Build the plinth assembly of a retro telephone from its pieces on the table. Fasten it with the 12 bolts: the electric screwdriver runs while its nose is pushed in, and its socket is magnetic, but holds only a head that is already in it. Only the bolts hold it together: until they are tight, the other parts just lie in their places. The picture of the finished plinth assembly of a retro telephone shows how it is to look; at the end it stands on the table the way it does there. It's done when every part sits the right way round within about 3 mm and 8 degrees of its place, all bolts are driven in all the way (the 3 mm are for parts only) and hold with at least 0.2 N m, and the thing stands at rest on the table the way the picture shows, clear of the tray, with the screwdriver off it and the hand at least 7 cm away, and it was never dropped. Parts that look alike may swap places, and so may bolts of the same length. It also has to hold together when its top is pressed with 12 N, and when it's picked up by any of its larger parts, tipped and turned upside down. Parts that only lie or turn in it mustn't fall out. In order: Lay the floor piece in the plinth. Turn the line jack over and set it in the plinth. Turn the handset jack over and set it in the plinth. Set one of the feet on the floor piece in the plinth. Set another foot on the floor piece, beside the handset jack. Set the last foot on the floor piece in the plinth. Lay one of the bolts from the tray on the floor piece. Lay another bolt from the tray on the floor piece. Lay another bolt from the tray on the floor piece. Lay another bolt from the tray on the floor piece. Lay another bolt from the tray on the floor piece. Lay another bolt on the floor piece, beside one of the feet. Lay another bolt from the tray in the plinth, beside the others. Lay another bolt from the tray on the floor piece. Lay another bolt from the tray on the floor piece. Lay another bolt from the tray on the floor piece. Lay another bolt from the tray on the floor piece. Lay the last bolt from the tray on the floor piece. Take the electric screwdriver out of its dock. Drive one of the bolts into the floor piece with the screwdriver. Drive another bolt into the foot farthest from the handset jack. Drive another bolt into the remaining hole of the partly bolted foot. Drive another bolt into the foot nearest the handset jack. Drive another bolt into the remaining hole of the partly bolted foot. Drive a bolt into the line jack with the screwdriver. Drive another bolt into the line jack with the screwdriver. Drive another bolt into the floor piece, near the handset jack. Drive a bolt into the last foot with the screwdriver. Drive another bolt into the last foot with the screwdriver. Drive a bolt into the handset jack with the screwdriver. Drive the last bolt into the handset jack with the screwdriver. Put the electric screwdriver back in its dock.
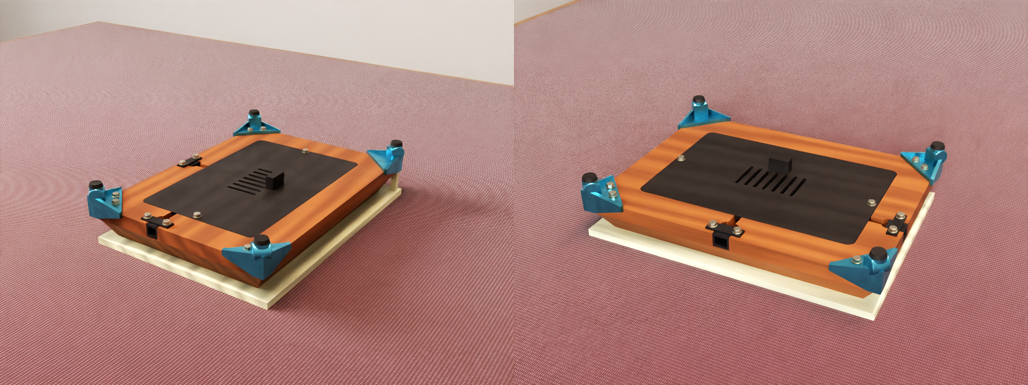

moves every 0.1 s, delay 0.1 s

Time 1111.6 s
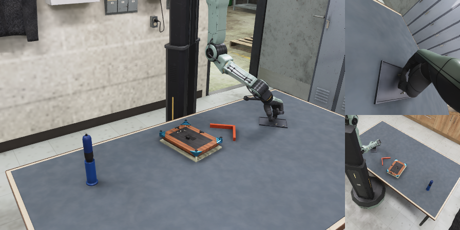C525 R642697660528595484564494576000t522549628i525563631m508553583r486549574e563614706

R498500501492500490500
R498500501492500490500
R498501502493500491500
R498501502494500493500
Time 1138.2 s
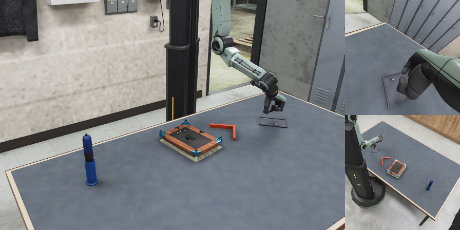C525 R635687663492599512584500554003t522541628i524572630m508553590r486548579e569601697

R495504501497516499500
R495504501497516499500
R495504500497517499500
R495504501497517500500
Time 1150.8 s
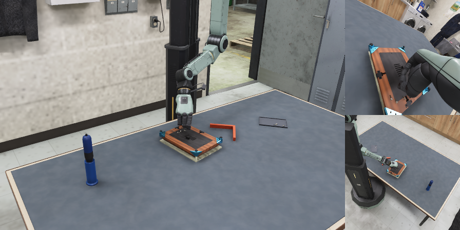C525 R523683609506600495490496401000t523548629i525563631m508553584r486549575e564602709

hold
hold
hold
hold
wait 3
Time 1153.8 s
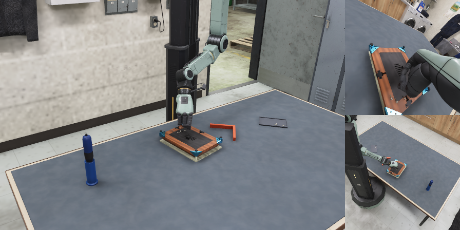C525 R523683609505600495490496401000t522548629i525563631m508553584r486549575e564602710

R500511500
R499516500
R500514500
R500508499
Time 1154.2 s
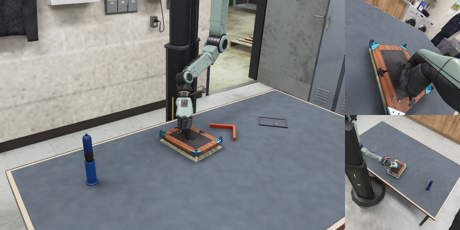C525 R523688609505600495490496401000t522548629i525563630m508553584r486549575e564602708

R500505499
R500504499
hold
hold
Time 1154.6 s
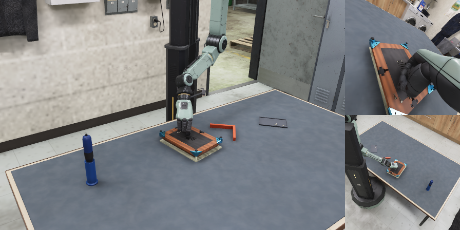C525 R523690609505600495490496401000t522548629i525563630m508553584r486549575e563602707

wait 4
Rt500501500i500499500
Rt500499500i500501500
hold
Rt500498500i500502500
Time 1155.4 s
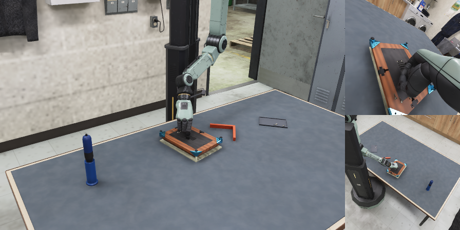C525 R523690609505600495490496401000t522548629i525563631m508553584r486549575e563602707

Rt500495500i499505500m500500502r500500502
Rt500494500i499507500m500500503r500500503
Rt500496500m500500504r500500504
hold
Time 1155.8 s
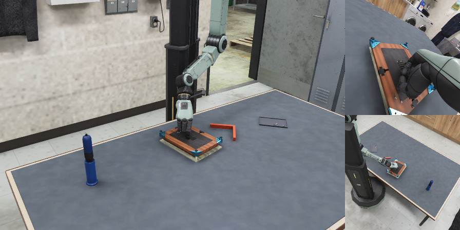C525 R523690609505600495490496401000t522543629i524568630m508553586r486549577e563602707

hold
R500499500m499500501
R500496500
R498492501
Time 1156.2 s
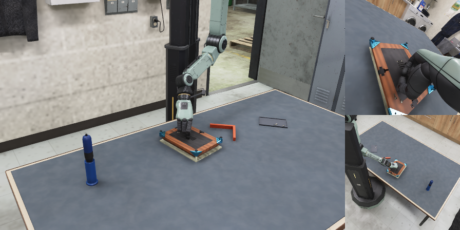C525 R523690609505600495490496401001t522541629i524571631m508553589r486549579e563602707

R494489501
R491489501
R490490501
R492492500
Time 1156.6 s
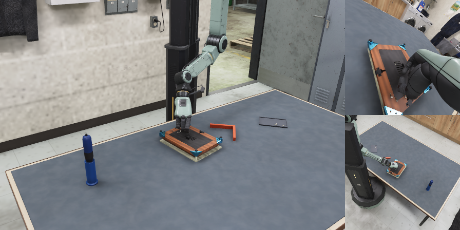C525 R521686609505600495490496401002t522541629i524571631m508553589r486549579e563602708

R495496500
hold
hold
hold
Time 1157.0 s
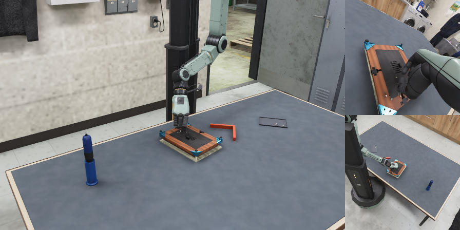C525 R519683609505600495490496401002t522541629i524571631m508553589r486549579e563602707

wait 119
R501500500t500499500i500502500
R509495502499497500500t500497500i500504500
R519489505499494500500
R531489509500489500500
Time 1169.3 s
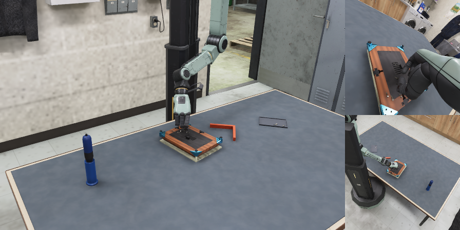C525 R521682610505600495493495400005t522539629i524574631m508553589r486549579e564602708

R542491513500485500500
R547494513500483499500
R547496512500482498500
R547499512499482498500
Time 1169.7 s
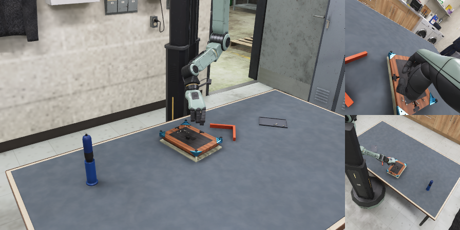C525 R540678615506600496516495401006t522538629i524575631m507553589r486549579e568601716

R546501513499482498500
R546500513500482499500
R547499514500482499500
R548501514499483498500
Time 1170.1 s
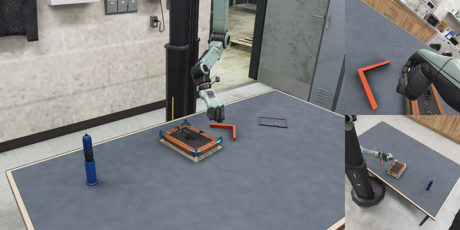C525 R560678621507600498542495409006t522538629i524575631m507553589r486549579e569600723

R548503515499483498500
R548503514500482498500
R549503514500482498500
R549503513500482498500
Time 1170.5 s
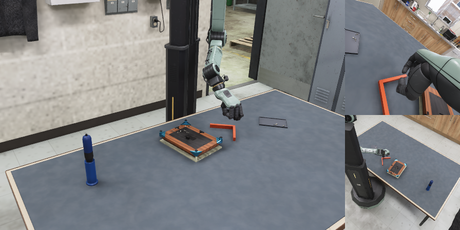C525 R581679627508600499564494424006t522538629i524575631m507553589r486549579e566600728

R548503514500482498500
R547503514499482498500
R546504514499482498500
R547505514500483498500
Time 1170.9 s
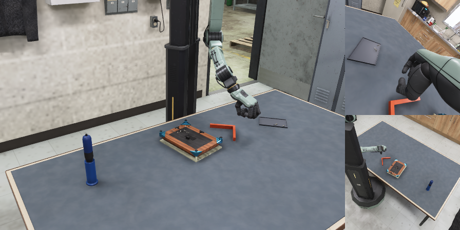C525 R602680634509600501582493444006t522538629i524575631m507553589r486549579e561600727

R548505515500483498500
R548507514500482498500
R547509511500482498500
R546512511500483498500
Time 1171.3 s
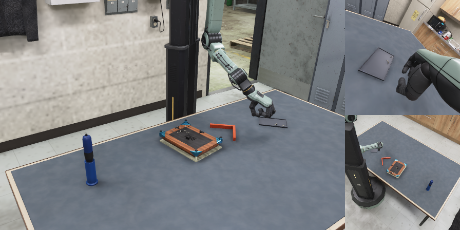C525 R622683640509600503594492468006t522538629i524575631m507553589r486549579e557601720

R543513511500484498500
R533514509501488498500
R522513506501492498500
R511508503500496499500
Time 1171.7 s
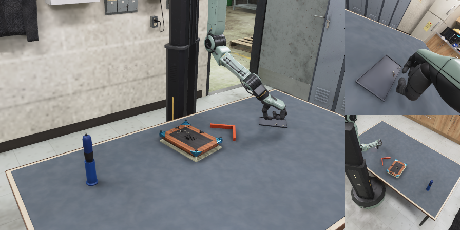C525 R639689645509599505599492488006t522538629i524575631m507553589r486549579e561602708

hold
R500501500
hold
hold
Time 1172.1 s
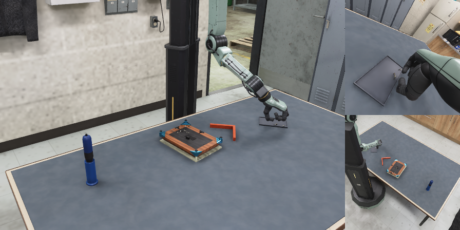C525 R640690645510599505599491490006t522538629i524575631m507553589r486549579e562602706

hold
hold
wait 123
R500501501
R501508505
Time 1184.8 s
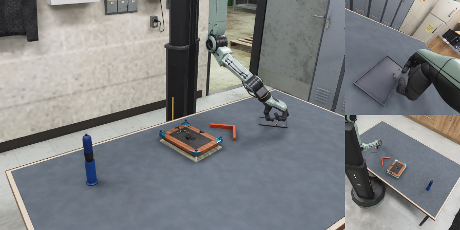C525 R640690645510599505599491490006t522538629i524575631m507553589r486549579e563602706

R502517509
R502518508
R501513504
R500509501
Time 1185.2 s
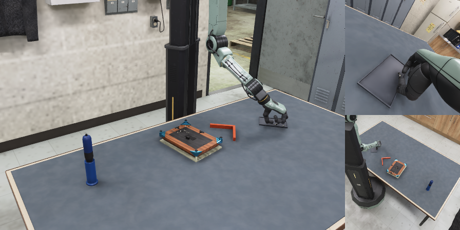C525 R641696648510599505599491490006t522538629i524575631m507553589r486549579e563602705

R500506500
hold
hold
Rt499499501
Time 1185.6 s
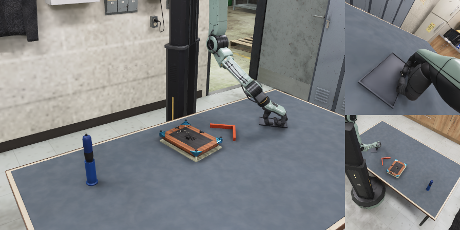C525 R641698648510599505599491490006t523539628i524575631m507553589r486549579e564602704

hold
Rt499498501
Rt499502501i500498500
Rt499504500i500495500
Ri500495500
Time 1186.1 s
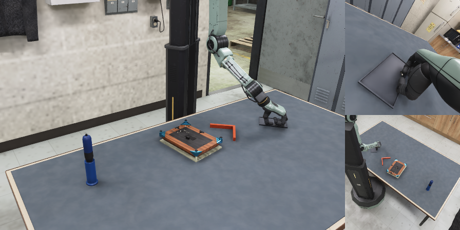C525 R641698648509599505599491490006t523539628i524575631m507553589r486549579e564602704

Ri500495500
R500502500t500503500i501495500
Ri501495500
Rt500504500i501495500
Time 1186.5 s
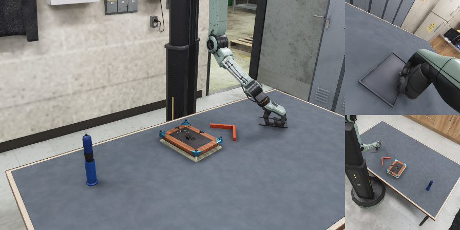C525 R641699648509599505599491490000t523542628i525568631m508552589r486549579e564602704

Rt499504500i500496500
Rt499504500
Rt499504500
Rt499504500
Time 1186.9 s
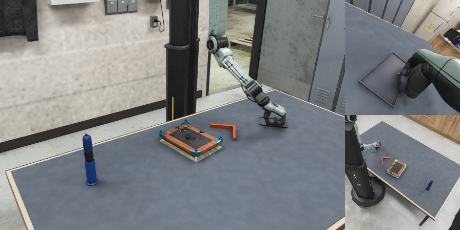C525 R641699648509599505599491490000t523545629i525563631m508552589r486549579e564602704

Rt499500500
Rt500502499i501497499m500500498r500500499
Rm500500496r500500497
Ri500497498r500500496
Rm500500496
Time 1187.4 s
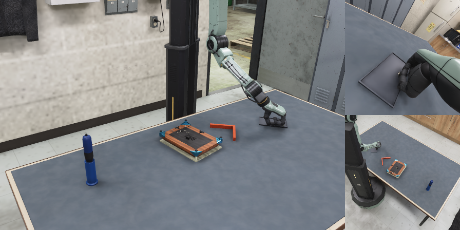C525 R641699648509599505599491490000t522547629i526562631m508553587r486549578e564602704

Rm500500497r500501497
Rm500500497
hold
Rr500500499
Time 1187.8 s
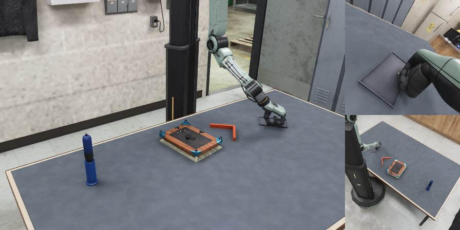C525 R641699648509599505599491490000t522547629i525562630m508553583r486550574e564602704

R500501500
R500498500
R500495500
R500493500
R500494500
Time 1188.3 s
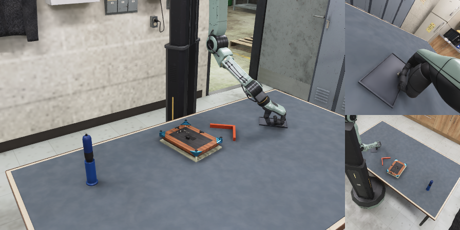C525 R641698648510599505599491490000t522547629i525562630m508553582r486550573e563602705

hold
R500499500
hold
hold
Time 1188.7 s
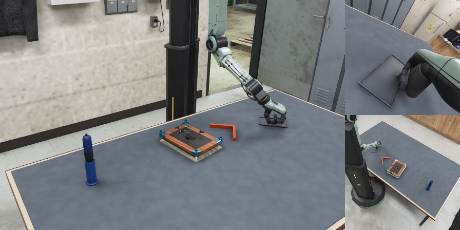C525 R641696648510599505599491490000t522547629i525562630m508553582r486550573e563602705

hold
R500496498
R499491494
R499488492
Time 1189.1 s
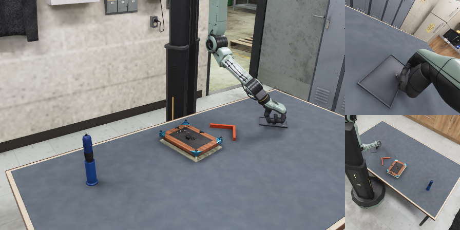C525 R641695648510599505599491490000t522547629i525562630m508553582r486550573e563602705

R499488493
R499491495
hold
hold
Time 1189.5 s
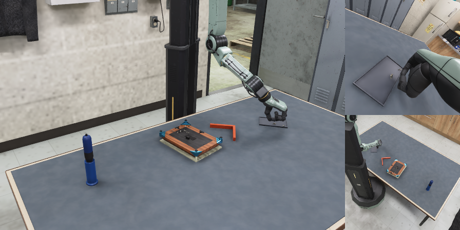C525 R640690645510599505599491490000t522547629i525562630m508553582r486550573e563602706

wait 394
R500499499
R501494495
R502488491
R502483486
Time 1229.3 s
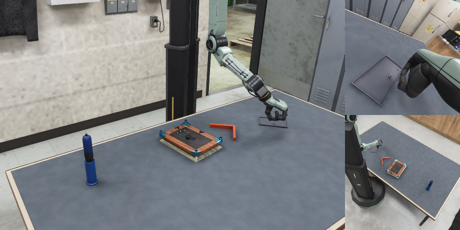C525 R641688644510599505599491490000t522547629i525562630m508553582r486550573e563602705

R501480483
R501482485
R501487490
R501493495
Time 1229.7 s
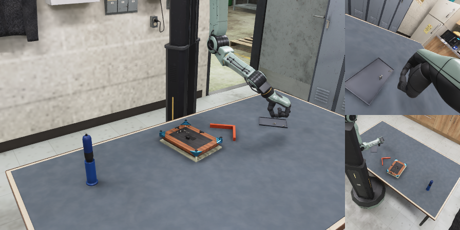C525 R641681637510599505599491490000t522547629i525562630m508553582r486550573e564602703

R500497498
hold
hold
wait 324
R501501501500501500500
